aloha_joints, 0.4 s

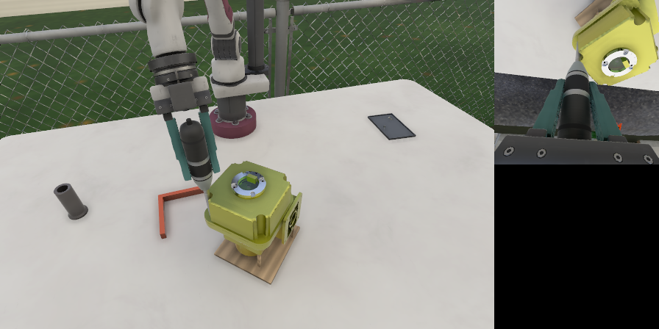R joints 20 28 80 -1 59 -48, 520 -134 265, 42 7 -90, -9 100 4, 35. Camera 866 -125 561, -74 15 -65, 22 97 -4
[0.345, 0.489, 1.389, -0.015, 1.037, -0.836, 0.44]

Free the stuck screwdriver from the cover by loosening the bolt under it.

[0.335, 0.480, 1.404, -0.025, 1.021, -0.819, 0.00]
